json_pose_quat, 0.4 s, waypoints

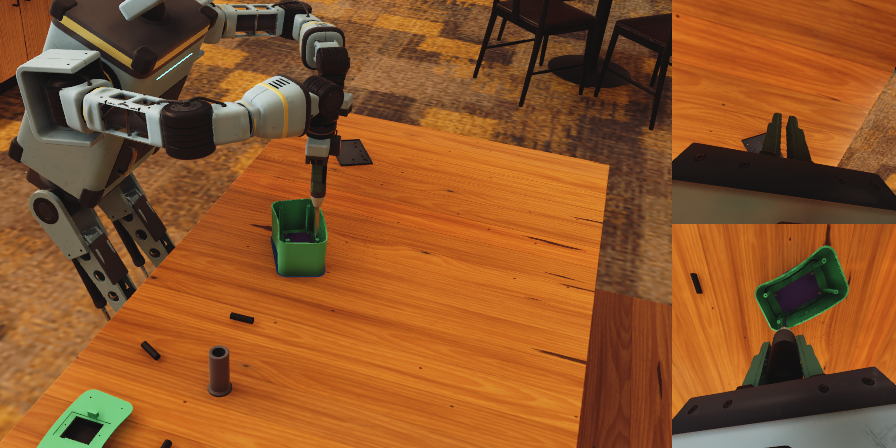R 552 -95 993, 1 0 -100, -23 97 0, 34. L 451 279 912, 0 -2 -100, -100 -1 0, 9. Base. Camera 1042 -1597 1923, -24 80 -55, 95 32 6
{"right": {"position": [0.552, -0.095, 0.993], "rotation": [0.003, -0.113, 0.994, 0.000], "gripper": 0.034}, "left": {"position": [0.451, 0.279, 0.912], "rotation": [0.006, 0.710, -0.704, 0.009], "gripper": 0.009}, "base": [0.000, 0.000, 0.000]}

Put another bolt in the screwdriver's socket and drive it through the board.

{"right": {"position": [0.552, -0.095, 0.941], "rotation": [0.003, -0.113, 0.994, 0.001], "gripper": 0.000}, "left": {"position": [0.449, 0.281, 0.912], "rotation": [0.001, 0.709, -0.705, 0.000]}}
